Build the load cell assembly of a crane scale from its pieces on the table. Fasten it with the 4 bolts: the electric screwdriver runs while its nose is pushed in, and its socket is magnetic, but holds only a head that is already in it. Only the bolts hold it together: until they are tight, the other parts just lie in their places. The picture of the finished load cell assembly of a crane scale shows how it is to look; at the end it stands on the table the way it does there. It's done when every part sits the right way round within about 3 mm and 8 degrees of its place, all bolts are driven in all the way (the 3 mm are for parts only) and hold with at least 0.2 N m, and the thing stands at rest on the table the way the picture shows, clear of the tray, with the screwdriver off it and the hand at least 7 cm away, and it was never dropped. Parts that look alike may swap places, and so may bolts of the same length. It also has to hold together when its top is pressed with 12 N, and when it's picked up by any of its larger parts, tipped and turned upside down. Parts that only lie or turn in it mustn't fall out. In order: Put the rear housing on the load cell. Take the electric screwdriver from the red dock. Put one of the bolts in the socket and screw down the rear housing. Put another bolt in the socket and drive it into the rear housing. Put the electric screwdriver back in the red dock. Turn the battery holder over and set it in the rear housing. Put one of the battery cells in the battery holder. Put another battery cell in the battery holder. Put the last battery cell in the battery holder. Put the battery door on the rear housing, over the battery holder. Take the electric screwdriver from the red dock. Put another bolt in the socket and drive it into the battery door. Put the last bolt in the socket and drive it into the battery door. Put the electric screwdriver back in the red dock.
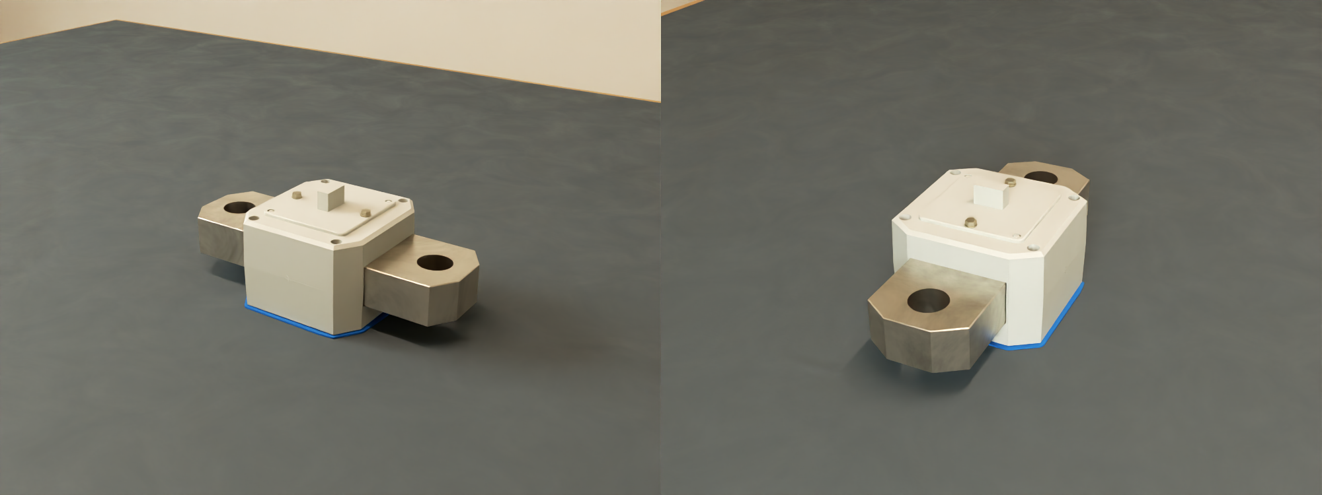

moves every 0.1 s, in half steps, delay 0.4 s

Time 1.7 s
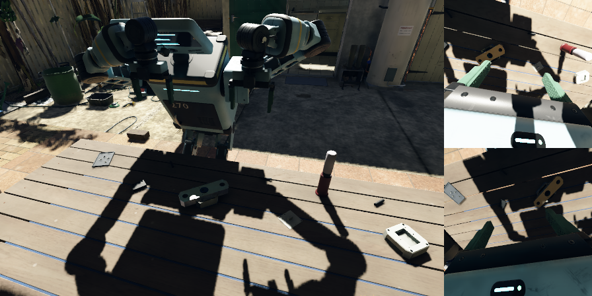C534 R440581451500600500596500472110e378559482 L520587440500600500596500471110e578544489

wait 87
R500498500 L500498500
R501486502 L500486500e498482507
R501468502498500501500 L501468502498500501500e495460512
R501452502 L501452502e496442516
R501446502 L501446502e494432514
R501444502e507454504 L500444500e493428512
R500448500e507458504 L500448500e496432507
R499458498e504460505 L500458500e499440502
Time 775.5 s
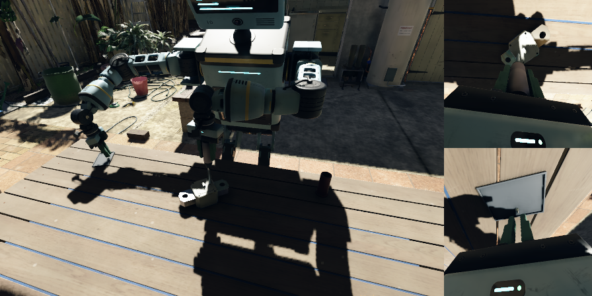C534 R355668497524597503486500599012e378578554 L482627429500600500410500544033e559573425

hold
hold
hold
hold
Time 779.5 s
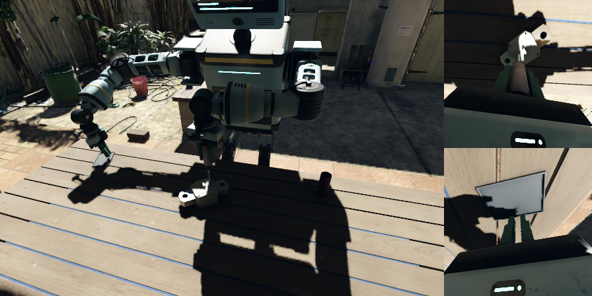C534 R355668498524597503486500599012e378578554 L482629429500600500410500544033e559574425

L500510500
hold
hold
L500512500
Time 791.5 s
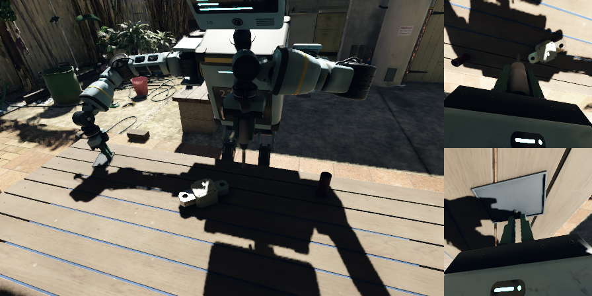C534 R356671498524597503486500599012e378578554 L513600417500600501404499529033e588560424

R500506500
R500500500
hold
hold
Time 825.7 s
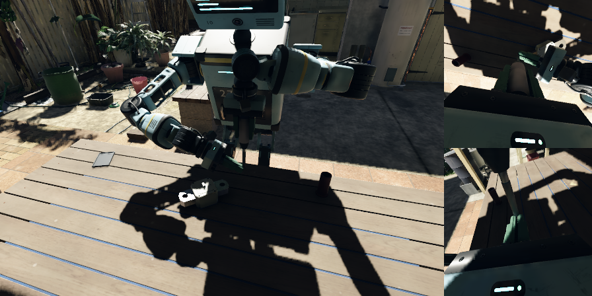C534 R512631417588540474472499404003e408606484 L513599416500600501404500529033e588559424

R500506494496500487500
hold
hold
R501502502
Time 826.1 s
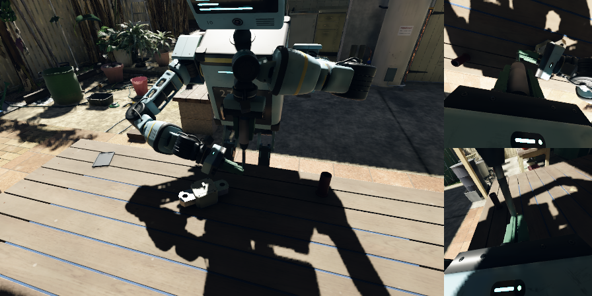C534 R513634416592527473472499404003e411616489 L513600417500600501404499529033e588560424

hold
hold
hold
hold
hold
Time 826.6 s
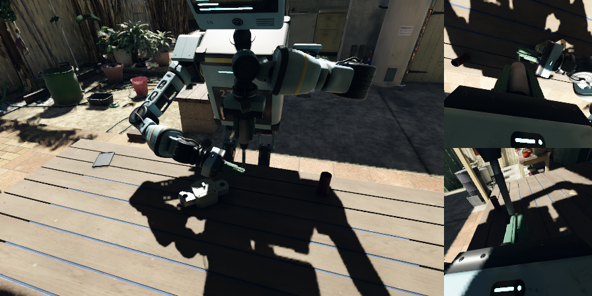C534 R513634415593526473472499404003e412618489 L513600417500600501404499529033e588560424

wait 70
R500500500499500498500
R500500500496500487500
R502502501492500473500
R501504502491500467500
R498504501491500469500
R498502499494500481500
hold
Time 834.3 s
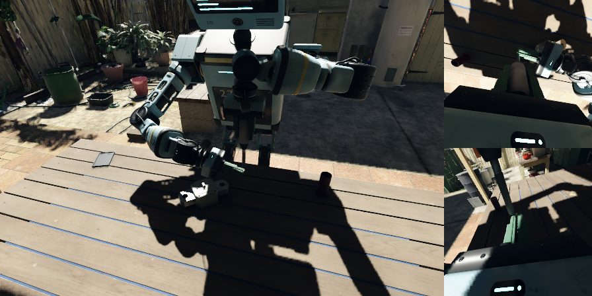C534 R513634415594519473472500404003e415624493 L513600417500600501404499529033e588560424

R500500500
hold
hold
hold
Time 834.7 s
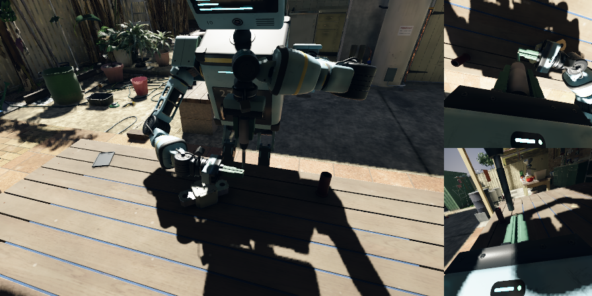C534 R513635416596501472472500404003e421633497 L513600417500600501404499529033e588560424

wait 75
R501494504
R501490510
R500488508
R499490504
R500492500
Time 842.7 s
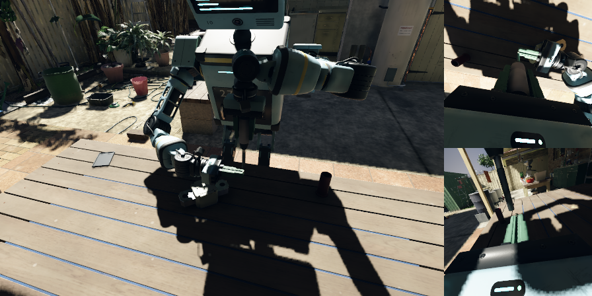C534 R513635416596501472472500404003e421633498 L513600417500600501404499529033e588560424

R500494500
hold
R502496501
R502498501499500498500
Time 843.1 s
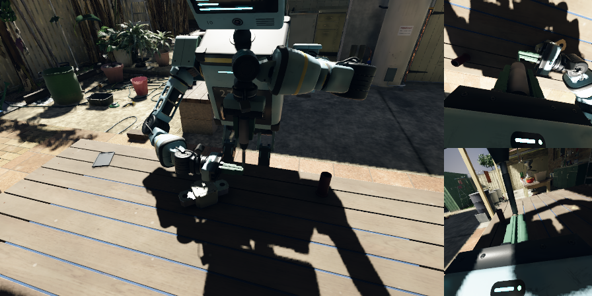C534 R513632417596501472472500404003e419632498 L513600417500600501404499529033e588560424

R502498501
R502496501
hold
R500492500
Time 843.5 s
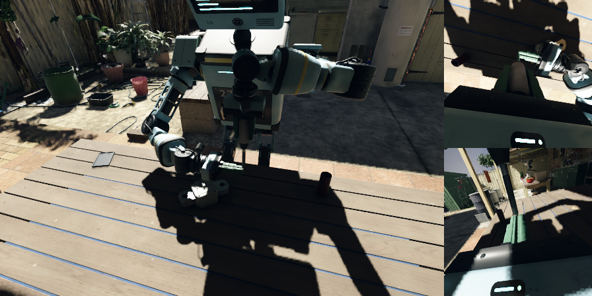C534 R513632417596501472472500404003e419632498 L513599417500600501404499529033e588560424

R500490500
R500488500
R500488500
R500488500
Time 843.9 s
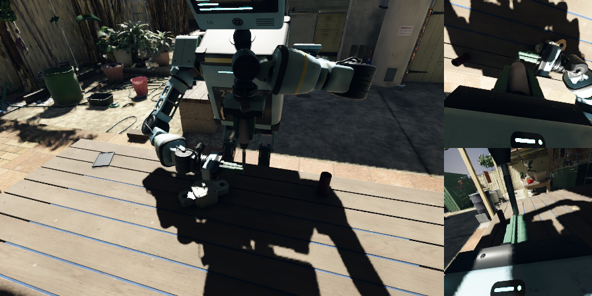C534 R513632417596500472472500404003e419632498 L513599417500600501404500529033e588559424

hold
R502502499
R502508501
R501506502
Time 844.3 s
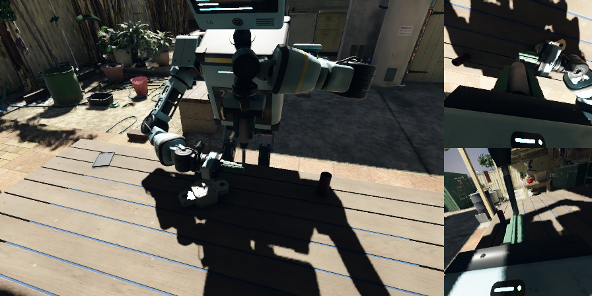C534 R513630417596501472472500404003e418631498 L513599416500600501404499529033e588559424

hold
R500500500
hold
hold
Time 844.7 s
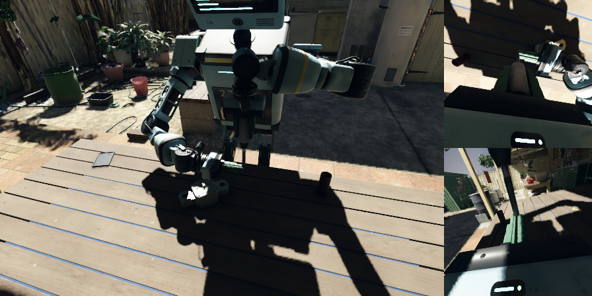C534 R513631417596500472472500404002e419632498 L513599417500600501404500529033e588559424

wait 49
R500498500500500500516
R500500500
hold
hold
hold
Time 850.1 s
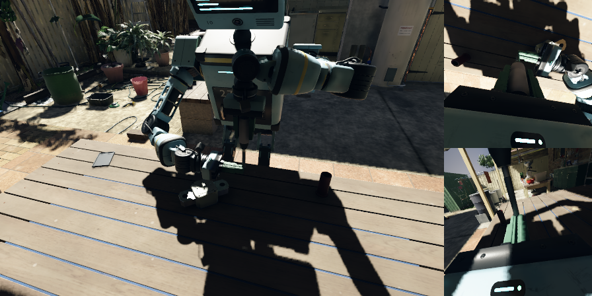C534 R513631417596500472472500404002e419632498 L513599417500600501404499529033e588560424

hold
hold
R500506500
R500514500
R500520500
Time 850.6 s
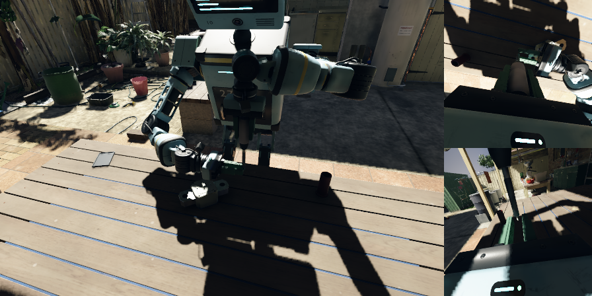C534 R513631417596500472472500404018e419632498 L513600417500600501404499529033e588560424

R501520502
R501516502
hold
hold
hold
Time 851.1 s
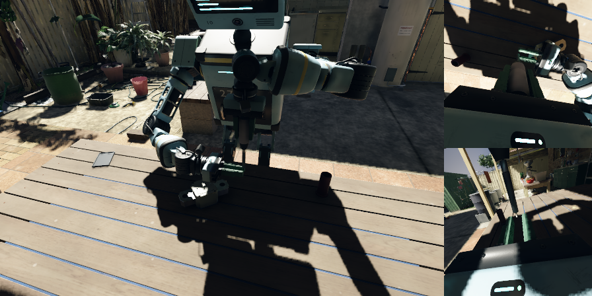C534 R513634417596500472472500404018e420633498 L513600417500600501404499529033e588560424

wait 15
R498500501 L498498501
R481500506 L480506504500502500500
R458500514 L459514508500504500500
R437502520502500506500 L431526514500508500500
R424504524503500512500 L413534515498510501500
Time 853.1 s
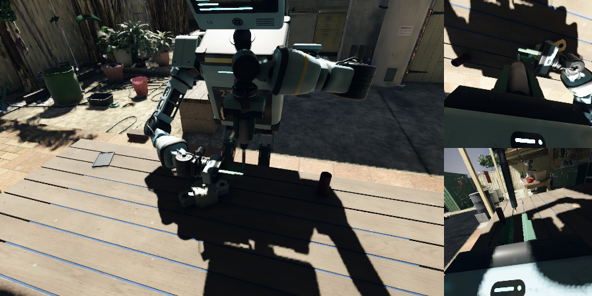C534 R513636417596500472472500404018e421634499 L513600417500600501404499529033e588560424

R414506527507500525500 L407538517500510500500
R411506532511500538500e408416519 L404540513498510501500
R408504535511498547500 L405546511496510501500
R405502540512496549500 L409556510494510502500
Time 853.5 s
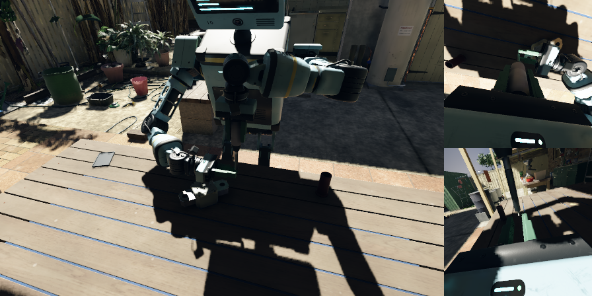C534 R505636420596502472472500404018e415633503 L504603418499600501405499532033e580561423

R408498541514496548500 L423562506493510504500
R407504538515498550500 L436554510493508506500
R399514538515498552500 L462540505495504506500
R396516536515498552500 L482536503
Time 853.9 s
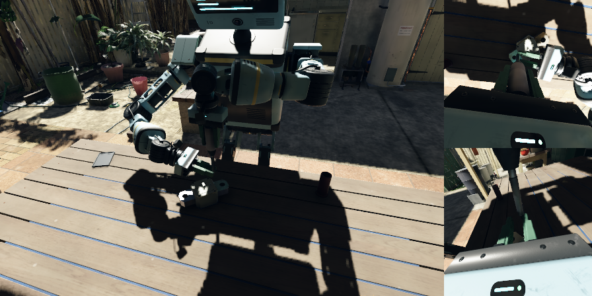C534 R485640426591531472471500404019e397617509 L484609422502600504408500539032e559564426

R398516536515500550500 L498524501
R396512536515500550500 L502508499
R395512539515498552500
R393512540515498552500e489464512
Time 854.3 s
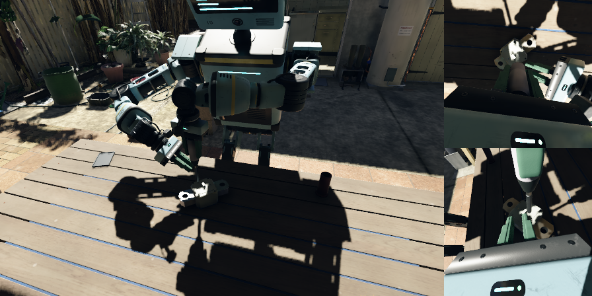C534 R464642435573565479472500404018e386600514 L470621424500600501410500544033e547569430

R392510538517500551500
R394508537517500551500
R413506531513500544500
R432504524510500535500
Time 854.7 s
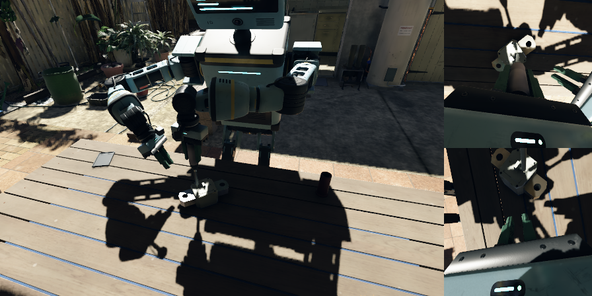C534 R441644443543589487473499404018e381591519 L470624424500600500410499544033e547571430

R460504514508500519500
R485502504
R498500501501498502500
hold
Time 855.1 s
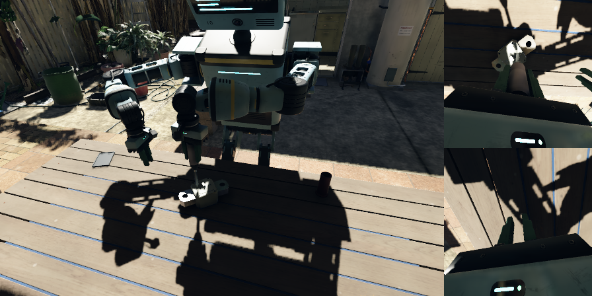C534 R417646451506600497472499404018e380585522 L470624424500600500410499544033e547571430

hold
hold
hold
hold
